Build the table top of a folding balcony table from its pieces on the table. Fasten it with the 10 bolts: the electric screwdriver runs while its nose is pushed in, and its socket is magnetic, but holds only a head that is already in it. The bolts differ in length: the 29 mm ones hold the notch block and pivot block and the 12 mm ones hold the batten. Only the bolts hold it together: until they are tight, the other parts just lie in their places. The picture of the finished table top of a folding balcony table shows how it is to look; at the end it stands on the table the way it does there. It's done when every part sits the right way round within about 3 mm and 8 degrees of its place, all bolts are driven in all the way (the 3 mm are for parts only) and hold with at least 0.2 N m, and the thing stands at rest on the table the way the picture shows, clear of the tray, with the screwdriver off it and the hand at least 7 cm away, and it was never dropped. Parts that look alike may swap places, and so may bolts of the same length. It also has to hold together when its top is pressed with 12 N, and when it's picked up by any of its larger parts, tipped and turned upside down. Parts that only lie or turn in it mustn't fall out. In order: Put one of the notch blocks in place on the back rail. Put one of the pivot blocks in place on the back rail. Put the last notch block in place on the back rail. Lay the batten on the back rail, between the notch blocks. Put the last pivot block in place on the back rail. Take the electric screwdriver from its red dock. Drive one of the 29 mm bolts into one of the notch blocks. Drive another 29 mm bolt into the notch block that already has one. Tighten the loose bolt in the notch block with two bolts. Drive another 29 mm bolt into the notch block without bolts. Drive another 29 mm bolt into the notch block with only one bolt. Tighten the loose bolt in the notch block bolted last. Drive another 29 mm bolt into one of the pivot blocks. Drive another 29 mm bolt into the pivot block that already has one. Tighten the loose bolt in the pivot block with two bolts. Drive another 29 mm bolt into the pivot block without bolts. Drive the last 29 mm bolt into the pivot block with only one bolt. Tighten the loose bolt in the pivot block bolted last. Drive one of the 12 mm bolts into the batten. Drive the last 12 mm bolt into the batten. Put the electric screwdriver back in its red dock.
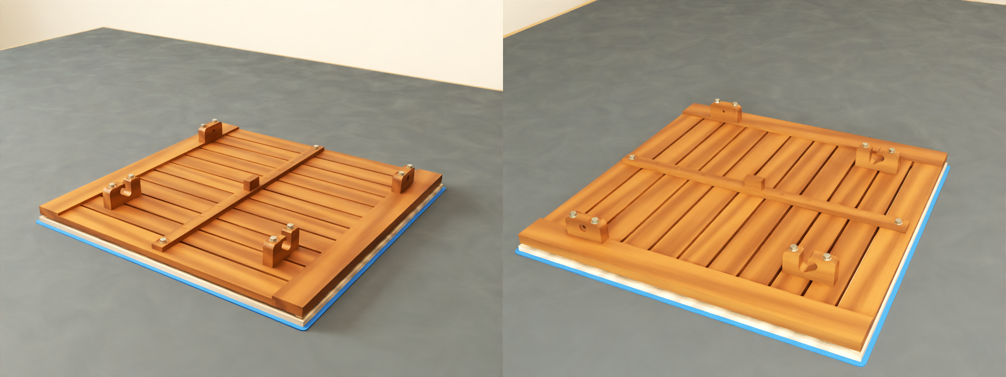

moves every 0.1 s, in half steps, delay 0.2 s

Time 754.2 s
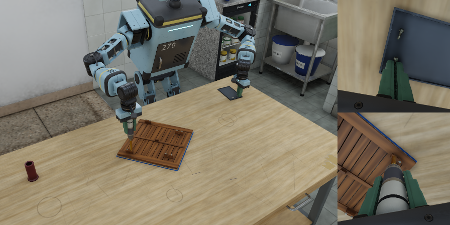C535 R461748562501600499418501443031e414693624 L620787709500600500453500588002e635711782

R501498504
R498498504
R497500503
R496500501
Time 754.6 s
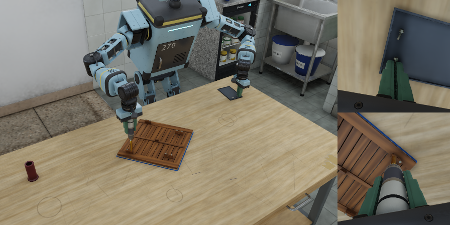C535 R461748563501600498418500443031e413692625 L620787709500600500453500588002e635711782

R496498501
R497496500
R499496499
R501496499
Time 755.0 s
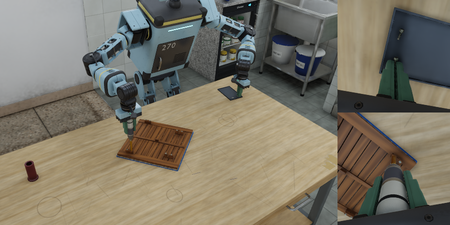C535 R461748563502600499418501443031e413692625 L620787709500600500453500588002e635711782

R503496500
R501498501
R500500503
R500502503
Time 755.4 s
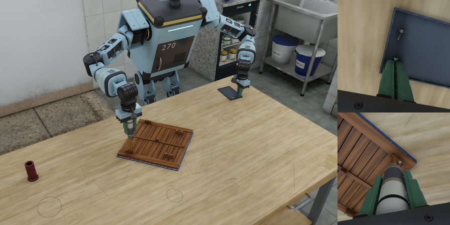C535 R461748563501600499418501443031e413693625 L620787709500600500453500588002e635711782

R500504503
R500506503
R499508501
R499510501
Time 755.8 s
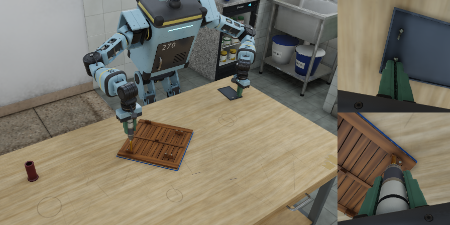C535 R461748563501600498418500443031e413693625 L620787709500600500453500588002e635711782

R499512501
hold
R497510503
R499510501
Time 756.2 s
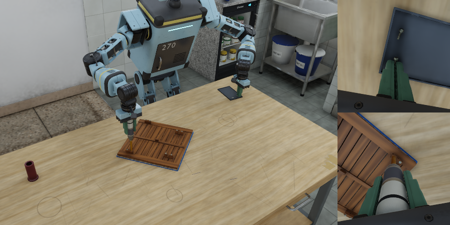C535 R461749563502600498418501443031e413693625 L620787709500600500453500588002e635711782

R499512501
hold
hold
R500508500
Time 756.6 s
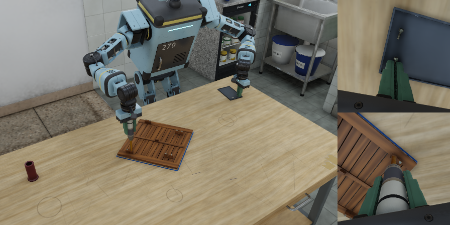C535 R461749563502600498418501443031e413693625 L620787709500600500453500588002e635711782

hold
R501508501
R500510503
hold
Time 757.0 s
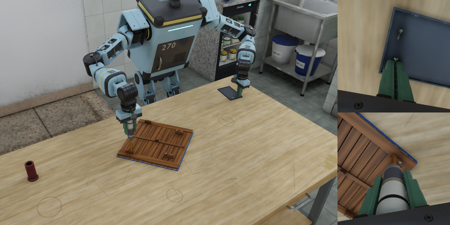C535 R461749563502600499418500443031e413693625 L620787709500600500453500588002e635711782

R499510501
R500510500
hold
R499510501
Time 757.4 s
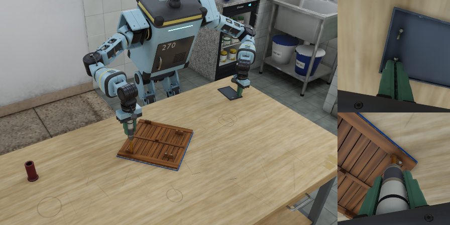C535 R461750563502600498418500443031e413693625 L620787709500600500453500588002e635711782

hold
R500510503
hold
hold
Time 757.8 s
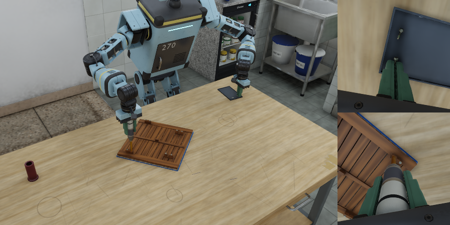C535 R461750563502600498418500443031e413693625 L620787709500600500453500588002e635711782

hold
hold
hold
hold
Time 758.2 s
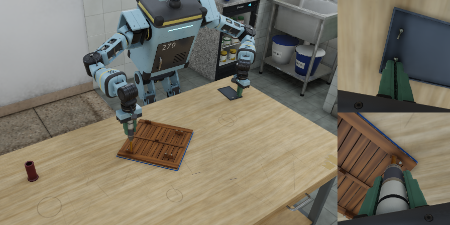C535 R461750563502600498418500443031e413693625 L620787709500600500453500588002e635711782

hold
hold
hold
hold
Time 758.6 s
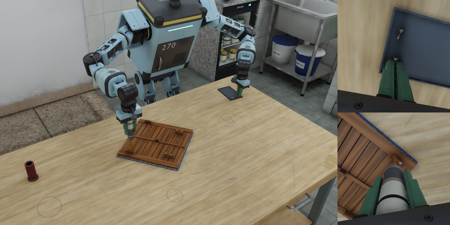C535 R461750563502600498418500443031e413693625 L620787709500600500453500588002e635711782

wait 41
R499508501 L500494500
R499504501 L499482499
R499498501 L492468491497500505500
R499492501 L480458480494498511500
R499482501 L464458460486498518500
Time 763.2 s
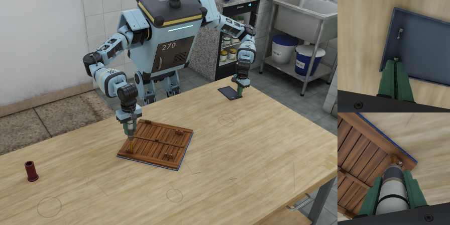C535 R461749563502600498418500443031e413693625 L620784709500600499453500588002e635709783

R499466501 L447462440481496527500
R507454507 L433468428475496535500
R520450517 L426472421472496538500
R539454529 L422474419472496541500
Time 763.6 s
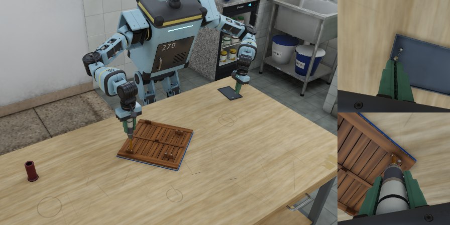C535 R461745563501600499418501443031e413691625 L611775699484598488451502587002e635711780

R557462543 L422474419472494541500
R572470559 L422474419472494541500
R580474571 L425472417472496541500
R579478574 L427474418472496541500
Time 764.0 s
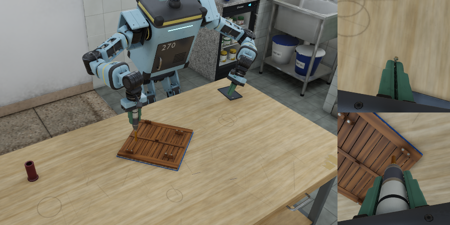C535 R471736571501600499418500443031e414690624 L594769681457584468446504584002e632719774

R578480572 L425476419474496542500
R578480569 L426474421475496541500
R583478568e548502479 L426472421475496541500
R583476568 L426472424475498541500
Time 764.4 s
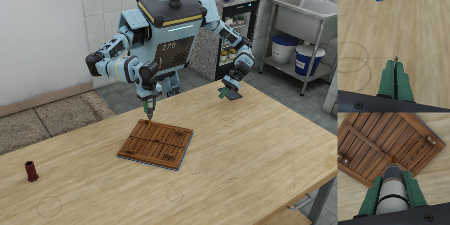C535 R488731586501600499418500443031e420692621 L578763663435559452443504582002e625730764

R581478570e556492479 L429472427475498541500
R581478572e558474478 L433474434477498534500
R584476573e565464477 L435478443483498526500
R584478573e572464478 L442490453491498516500
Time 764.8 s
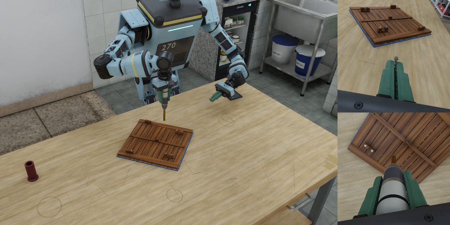C535 R505726602501600499418500443031e433689616 L563757647422527443441501581002e611742754

R584478570 L453498462
R583476568e584470489 L466502477499500501500
R584476570e588462494 L478504485
R583478568 L488504492
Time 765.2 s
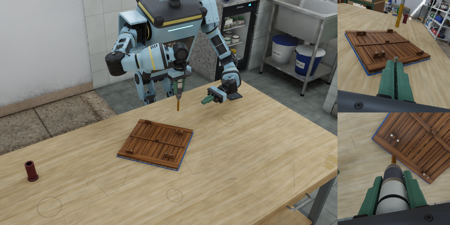C535 R526721619501600499418500443031e450683612 L550755637421516441441500580002e603746746

R581486567e590482505
R572492559e577470509
R557498548
R538504533
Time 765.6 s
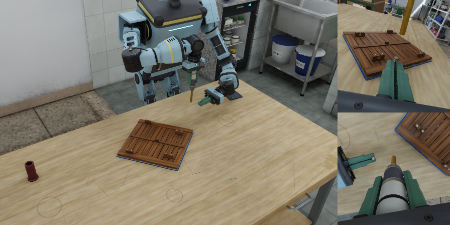C535 R541718632501600499418500443031e469676613 L549756636421516441441500580002e602746745

R523508517
R511506506
hold
hold
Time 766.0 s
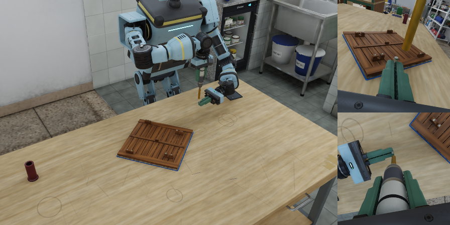C535 R549719638501600499418500443031e476676615 L549756636421516441441500580002e602746745

hold
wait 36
R500502497
R500504494
R500506494
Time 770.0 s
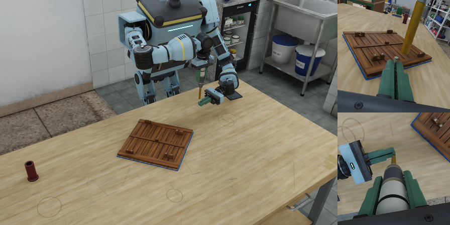C535 R549719638501600499418500443031e475676615 L549756636421516441441500580002e602746745

R503504495
R503504495
R503506497
R503506497
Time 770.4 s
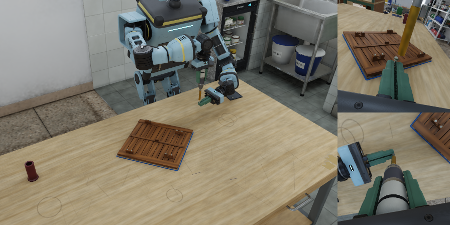C535 R549721637501600499418500443031e475677614 L549756636421516441441500580002e602746745

R504506496
R503504497
hold
L500498500
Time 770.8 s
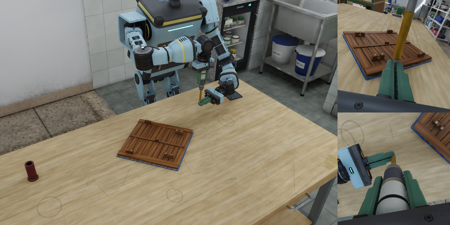C535 R550723636501600499418500443031e476678615 L549756636421516441441500580002e602746745

R500500503
hold
R498500504
R494500503 L500498500499500501500
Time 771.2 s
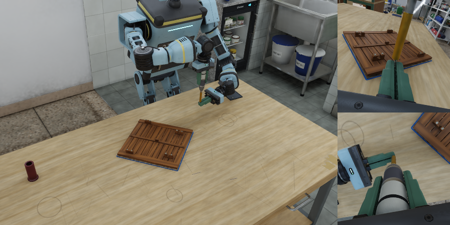C535 R550723636501600499418500443031e476678615 L549756636421516441441500580002e602746745

R494500500
R496502498
R499502496
hold
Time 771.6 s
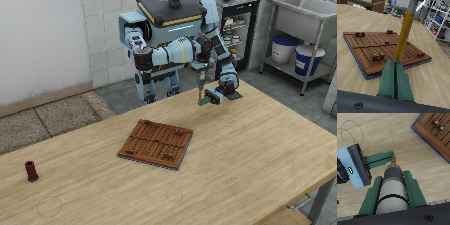C535 R549723636501600499418501443031e475678614 L549756636421516441441500580002e602747745

R502502496
R503502497
R503502500
R503502503
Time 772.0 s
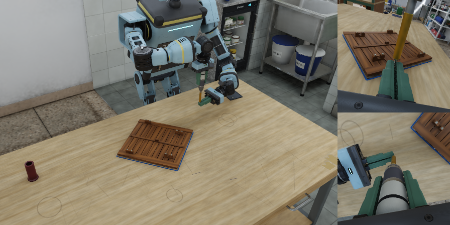C535 R549723636501600500418501443031e475678614 L549756636421516441440500580002e602747745

R501502504
R498502504
R496502504
hold
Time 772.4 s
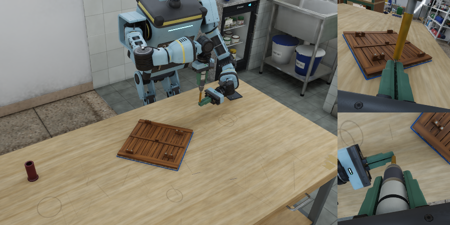C535 R549723636501600499418500443031e476678615 L549756636421516441441500580002e602747745

R497504500
R499504499
R501504499
R503506500
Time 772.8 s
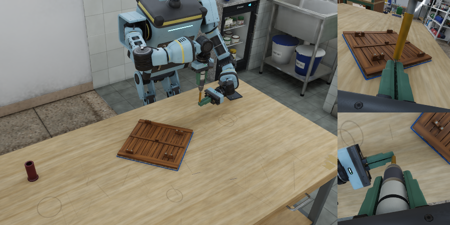C535 R549723636501600499418501443031e475678614 L549756636421516441441500580002e602746745

R503506503
R501508504
R500510503
R501510501
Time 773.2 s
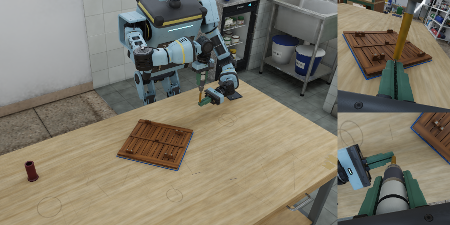C535 R549723636501600499418500443031e476678615 L549756636421516441441500580002e602746745

R501510501
R501512501
R501512501
hold
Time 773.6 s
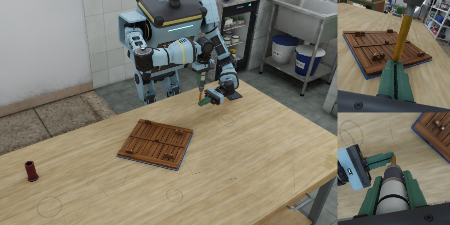C535 R550725636501600499418500443031e476679615 L549756636421516441441500580002e602746745

hold
R499502501
R499500501
R499500501
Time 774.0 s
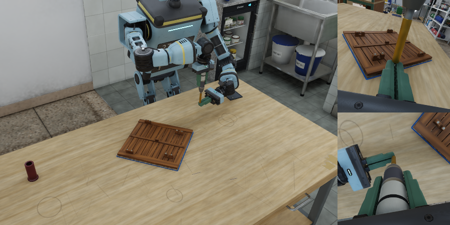C535 R550725636501600499418500443031e476679615 L549756636420516441441500581002e602746745

hold
hold
hold
hold
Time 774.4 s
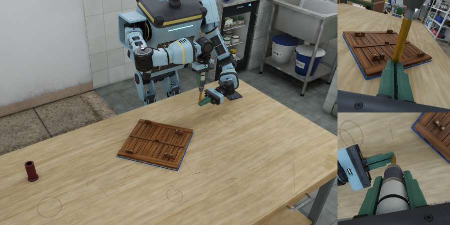C535 R549724636501600499418500443031e475679615 L549756636421516441441500580002e602746745

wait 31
L500498500500500500514
L500498500500500500510
hold
hold
L504504504
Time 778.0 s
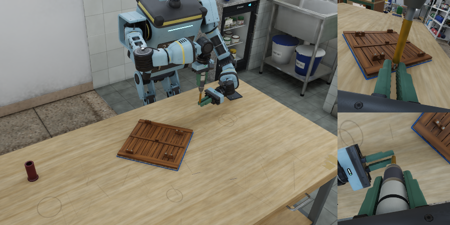C535 R549725636501600499418500443031e475679615 L549755636420516441441500581012e602746744

L512502508
L527500519
L542494532
R499496499 L554494548503500495500
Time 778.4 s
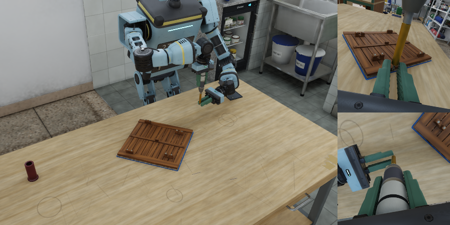C535 R550725637501600499418501443031e475680614 L550756637420516441441500581012e604746747

R496494498 L566500562509500486500
R482494492 L571510573514502474500
R461498484e461494492 L571518582522502462500
R438504475 L572526586528504451500
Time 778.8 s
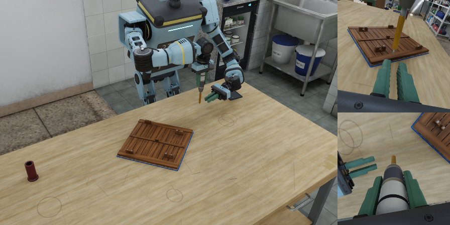C535 R549725636501600499418500443031e474679614 L563755648422524442441501580012e615740759

R418510469 L576530588531504448500
R404516465 L579534591533504447500
R399516462 L577532592534506445500
R397516460 L576530591534508445500
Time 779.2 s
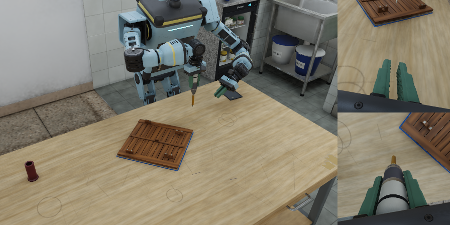C535 R534726630501600499418501443031e456680612 L579761667437561452443505582012e629724770

R399516459 L577528589536508447500
R402516459e395498524 L580526589536508447500
R403514463 L580524589536508447500
R406512466 L571528582534508454500
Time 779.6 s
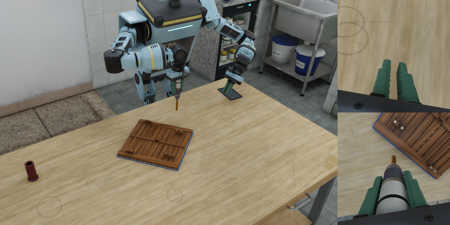C535 R512730622501600499418501443031e432682616 L596767687466590474450505586012e635713776

R406514466 L559536568528506462500
R406514464 L543544548521504473500
R405514459 L524550524512504487500
R402514459 L509546508505502493500
